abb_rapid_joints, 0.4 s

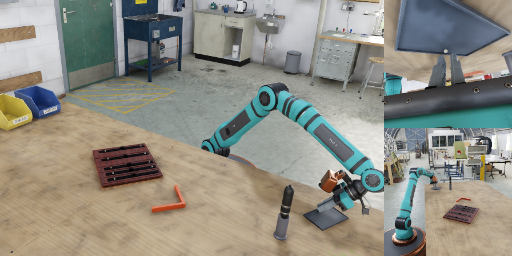R joints -67 35 75 -27 104 142, 469 687 29, 20 -67 -72, 96 28 1, 10. Base. Camera 1670 808 858, -77 -47 -43, -54 84 5
MoveAbsJ [-66.7,35.0,75.1,-27.4,103.6,142.5], vmax, fine, tool0;
g_MoveTo 10.4;
Set_base [0.0,0.0,0.0];

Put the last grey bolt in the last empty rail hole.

MoveAbsJ [-67.2,35.2,76.4,-29.0,102.3,141.3], vmax, fine, tool0;
